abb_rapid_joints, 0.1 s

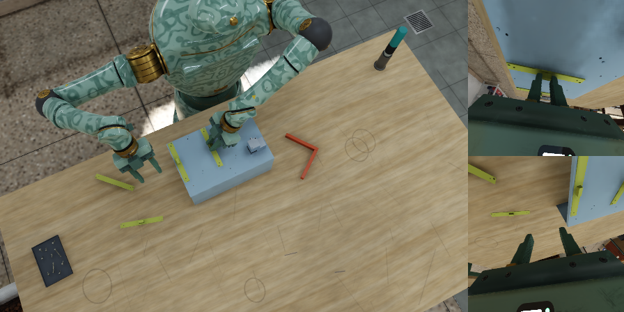R joints 146 94 -103 132 127 -101 70, 447 -368 215, 46 15 -88, -5 99 15, 52. L joints 148 -2 -121 106 145 -27 173, 422 -148 157, 0 -53 -85, 100 1 0, 17. Torso joints 173. Base. Camera 862 -271 1384, -29 13 -95, 43 90 0
T_ROB_R: MoveAbsJ [145.7,94.0,-102.7,132.0,126.6,-101.1,70.2], vmax, fine, tool0;
T_ROB_R: g_MoveTo 52.1;
T_ROB_L: MoveAbsJ [147.9,-1.9,-120.8,105.8,144.9,-27.0,173.5], vmax, fine, tool0;
T_ROB_L: g_MoveTo 16.7;
Set_torso [172.8];
Set_base [0.0,0.0,0.0];

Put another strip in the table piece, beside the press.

T_ROB_R: MoveAbsJ [145.7,93.9,-102.8,132.0,126.5,-101.0,70.1], vmax, fine, tool0;
T_ROB_L: MoveAbsJ [147.6,-2.1,-121.0,105.6,144.7,-26.8,173.4], vmax, fine, tool0;
T_ROB_L: g_MoveTo 0.2;
